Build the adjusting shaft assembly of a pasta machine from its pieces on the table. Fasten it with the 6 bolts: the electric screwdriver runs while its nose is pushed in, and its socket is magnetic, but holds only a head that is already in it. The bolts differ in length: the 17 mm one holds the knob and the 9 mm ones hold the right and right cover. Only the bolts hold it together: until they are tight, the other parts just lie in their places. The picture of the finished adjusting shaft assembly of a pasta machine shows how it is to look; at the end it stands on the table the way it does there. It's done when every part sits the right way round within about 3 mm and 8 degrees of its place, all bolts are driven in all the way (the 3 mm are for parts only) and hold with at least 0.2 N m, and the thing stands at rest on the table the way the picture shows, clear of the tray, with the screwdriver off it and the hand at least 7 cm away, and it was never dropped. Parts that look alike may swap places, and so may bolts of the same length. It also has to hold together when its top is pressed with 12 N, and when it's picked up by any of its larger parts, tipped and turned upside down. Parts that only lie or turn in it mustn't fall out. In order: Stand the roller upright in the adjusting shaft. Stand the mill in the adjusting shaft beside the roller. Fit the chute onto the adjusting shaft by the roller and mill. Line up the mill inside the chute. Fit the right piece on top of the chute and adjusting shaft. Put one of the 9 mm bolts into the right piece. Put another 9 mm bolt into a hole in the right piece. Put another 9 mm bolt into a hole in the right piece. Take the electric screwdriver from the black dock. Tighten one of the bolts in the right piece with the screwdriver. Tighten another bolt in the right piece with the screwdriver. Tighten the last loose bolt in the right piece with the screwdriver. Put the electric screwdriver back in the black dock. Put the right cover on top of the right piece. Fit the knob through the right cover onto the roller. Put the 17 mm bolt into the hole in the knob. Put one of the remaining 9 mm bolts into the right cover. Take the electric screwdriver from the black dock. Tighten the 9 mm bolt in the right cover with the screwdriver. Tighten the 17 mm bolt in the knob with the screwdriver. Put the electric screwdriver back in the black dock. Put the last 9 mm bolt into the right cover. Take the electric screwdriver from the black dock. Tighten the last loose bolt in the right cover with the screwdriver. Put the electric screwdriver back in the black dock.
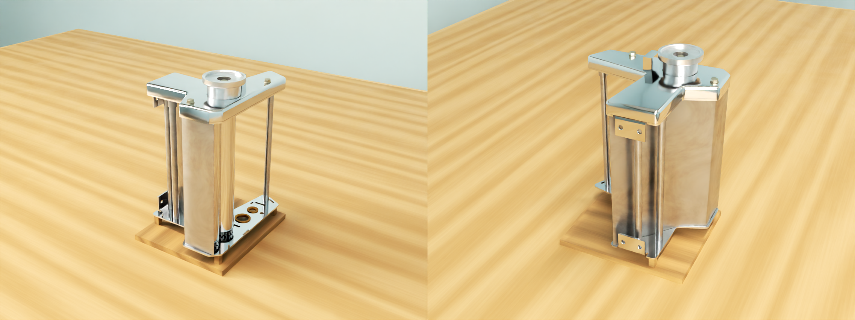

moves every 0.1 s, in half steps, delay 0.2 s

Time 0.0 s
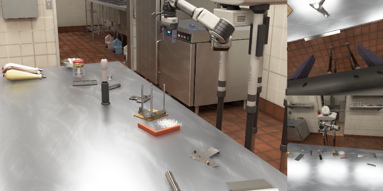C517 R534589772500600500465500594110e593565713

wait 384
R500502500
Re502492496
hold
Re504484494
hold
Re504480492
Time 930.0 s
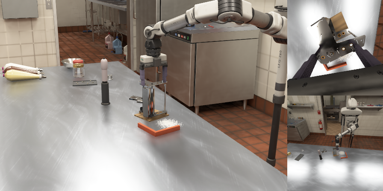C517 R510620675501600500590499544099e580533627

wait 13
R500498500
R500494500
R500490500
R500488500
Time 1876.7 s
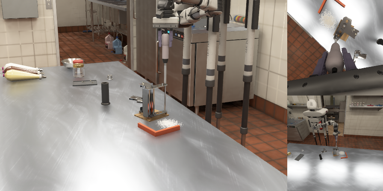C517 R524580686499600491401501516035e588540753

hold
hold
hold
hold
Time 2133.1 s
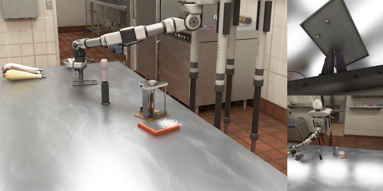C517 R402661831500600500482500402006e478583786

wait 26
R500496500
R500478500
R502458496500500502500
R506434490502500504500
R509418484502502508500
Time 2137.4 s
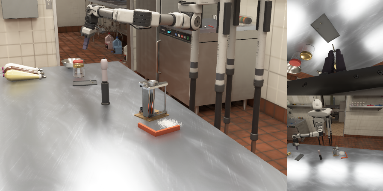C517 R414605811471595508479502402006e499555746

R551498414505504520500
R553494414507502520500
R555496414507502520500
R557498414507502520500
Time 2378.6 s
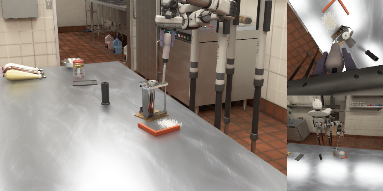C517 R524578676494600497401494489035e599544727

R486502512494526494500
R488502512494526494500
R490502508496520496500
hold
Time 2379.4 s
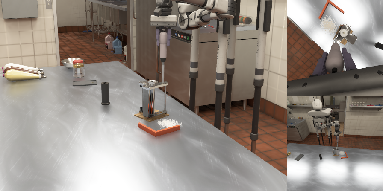C517 R521578679498599490401500516035e598542727

hold
hold
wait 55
R504502496506500502500
R512504486510500508500
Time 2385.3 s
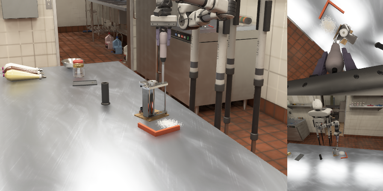C517 R521578679498599490401500516035e599542728

R519506479514498512500
R521510479516498511500
R521512479514500512500
R521514479514500512500
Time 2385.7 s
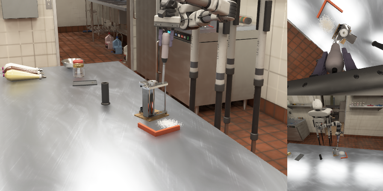C517 R524578676492600497402492516035e600544727

R521514479516500511500
R519514481516500511500
R517514481514500510500
R517514483514500510500
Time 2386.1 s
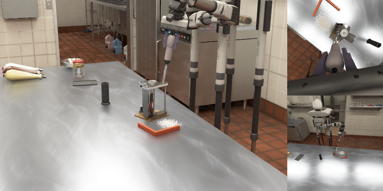C517 R528580671482598507403481515035e601549727

R517514483516500511500
R517514483514500510500
R514512488512500508500
hold
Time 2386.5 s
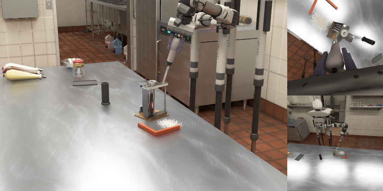C517 R532581667472595517405470512035e600553726

R502504500
hold
hold
hold
hold
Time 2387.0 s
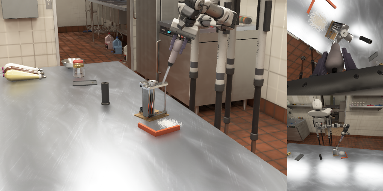C517 R533582666469593520406467511035e600555725

Re494512496
hold
hold
hold
hold
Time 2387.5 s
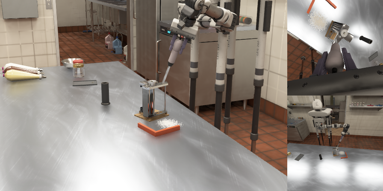C517 R533582666469593520406467511035e599557725

hold
hold
hold
hold
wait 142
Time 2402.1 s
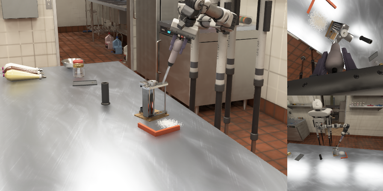C517 R533582666469593520406467511035e599557725

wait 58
R500502500504492494500
R500502500508480492500
R500502500510476490500
R500502500510476490500
R500500502508476490500
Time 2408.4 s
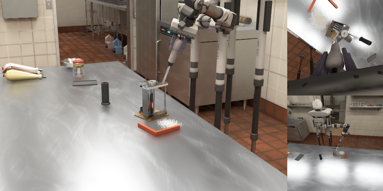C517 R533582666470593520405469504035e599556725

R502500502508476490500
R502500500508476490500
R502502500510476490500
R502502502508476490500
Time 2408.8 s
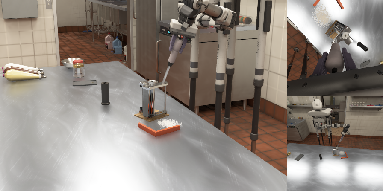C517 R533582666472594520404475485035e598554725

R500500502508476490500
R500500502508476490500
R500502500508476490500
R502502500508476492500
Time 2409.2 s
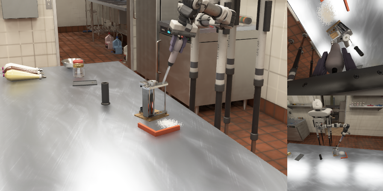C517 R533582666474594521408482466035e598553725

R502500500508476492500
R500500502508476490500
R500500502508476490500
R500502502508476492500
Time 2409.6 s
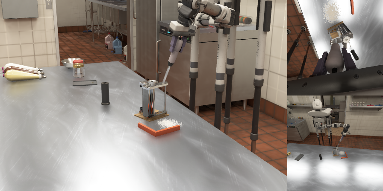C517 R534582666475594522415490448035e597552725

R502502500508476492500
R500502500508478490500
R500502502508478490500
R500502502508476490500
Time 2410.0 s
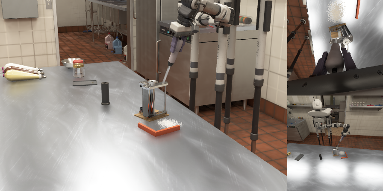C517 R534582666477595523426498433035e596551725

R502500502508476492500
R500500500506484494500
R500502500
R500502502502498498500
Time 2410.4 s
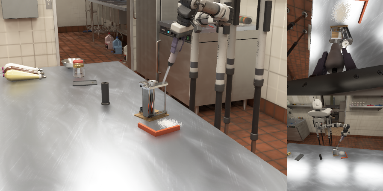C517 R534582666478595524439506421035e595550724

hold
hold
hold
R500500500
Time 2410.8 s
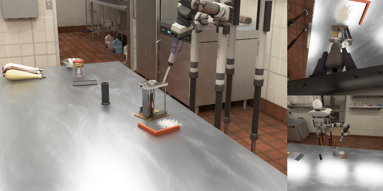C517 R534582666478595524442508419035e595550724

hold
hold
R500502502
hold
hold
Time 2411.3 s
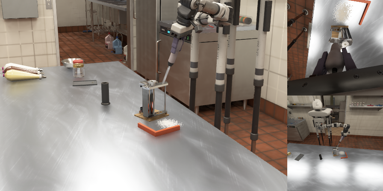C517 R534582666479595524442508419035e595549724

Re496518494
hold
hold
hold
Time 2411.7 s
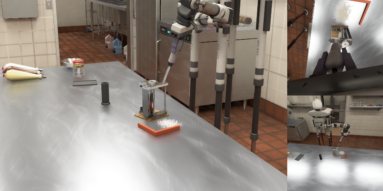C517 R534582666479595524442508419035e595551724

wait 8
R500500502500502498500
R500500500498512502500
R500502500494520504500
R500502502492524506500
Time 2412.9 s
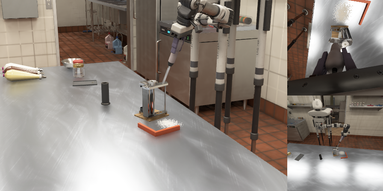C517 R534582666478595524441507419035e595552724

R500502502492526506500
R500502500494526506500
R500502500494524506500
R500500500492524506500
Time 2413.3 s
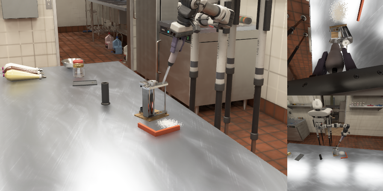C517 R534582666477595523429500430035e596553724

R500500500492526506500
R500502500492526506500
R500502500492524506500
R500502500492524506500
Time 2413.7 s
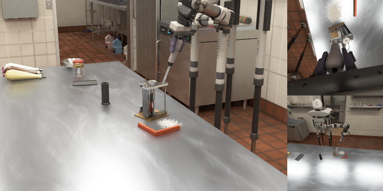C517 R533582666476595522417492444035e596554724

R500502500492526506500
R500502500492526506500
R500500500492524506500
R500500500492524506500
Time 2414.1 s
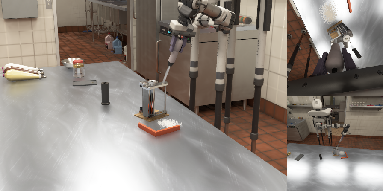C517 R533582666474594521409484461035e597555724

R498502500492524506500
R498502500492524506500
R500500500492524506500
R500500500492524506500
